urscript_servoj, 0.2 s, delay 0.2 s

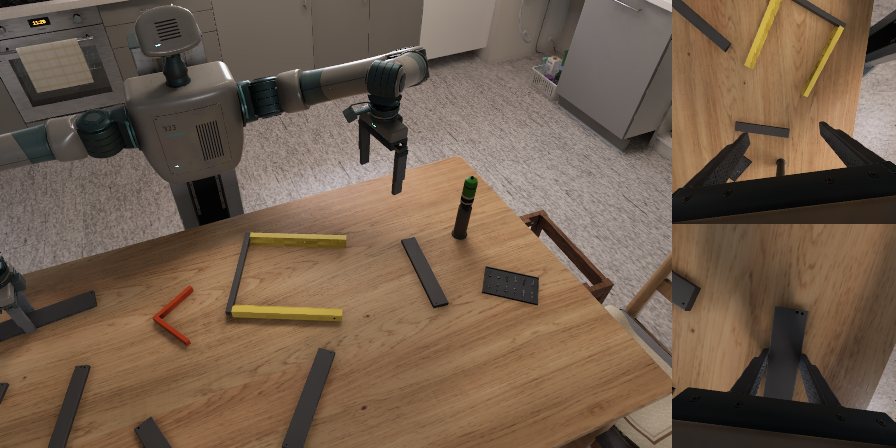R joints 84 95 -95 123 -96 81 -67, 374 -545 15, 0 -1 -100, -100 -9 0, 56. L joints 121 61 -93 101 -69 111 -36, 521 401 327, 0 0 -100, -98 -17 0, 128. Torso joints 579. Base. Camera 1378 -40 1114, -66 25 -71, 37 93 -2
servoj([1.4628, 1.6619, -1.6497, 2.1408, -1.6700, 1.4082, -1.1719]) # right
rq_move(144) # right
servoj([2.1149, 1.0569, -1.6146, 1.7683, -1.2094, 1.9337, -0.6248]) # left
rq_move(0) # left
set_torso([0.579])
set_base([0.000, 0.000, 0.0000])

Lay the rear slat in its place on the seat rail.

servoj([1.5048, 1.6611, -1.5774, 2.1427, -1.5720, 1.4835, -1.1791]) # right
rq_move(164) # right
